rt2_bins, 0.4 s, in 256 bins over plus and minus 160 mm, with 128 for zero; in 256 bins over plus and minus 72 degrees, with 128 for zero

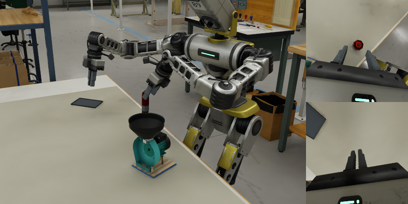R 463 -400 192, 20 0 -98, 0 100 0, 9. L 349 -116 191, 13 -47 -87, -96 -27 0, 56. Base. Camera 1278 920 724, -62 -68 -38, -74 67 1

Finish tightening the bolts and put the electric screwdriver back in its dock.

0 128 128 128 128 128 128 233 128 133 128 128 128 128 125 128 128 128
